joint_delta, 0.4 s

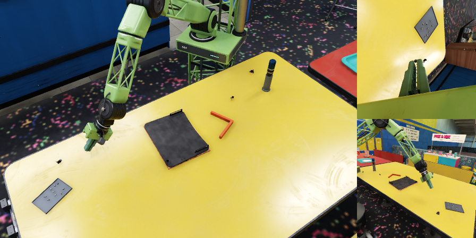R joints -1 53 87 -80 22 15, 1101 -66 883, 55 -36 -75, 64 -39 66, 5. Torso joints 630. Base. Camera 1606 722 1971, -58 -35 -73, -49 87 -3

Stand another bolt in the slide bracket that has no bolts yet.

R491474541575502615495
